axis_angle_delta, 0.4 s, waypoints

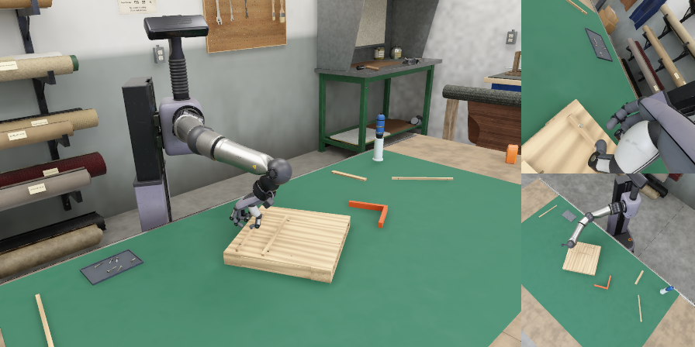R 215 -622 92, 0 0 -100, -87 49 0, 10, tips 14 24 91, 14 56 92, 5 36 62, -8 34 56. Base. Camera 122 -1634 654, 13 92 -37, 99 -15 -4

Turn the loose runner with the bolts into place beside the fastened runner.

position: 0.1 0.0 0.0; gripper: 1.0; thumb: 0.0 0.0 0.0; index: 0.0 0.0 0.0; middle: 0.0 0.0 0.0; ring: 0.0 0.0 0.0
base: 8.6 4.8 0.0
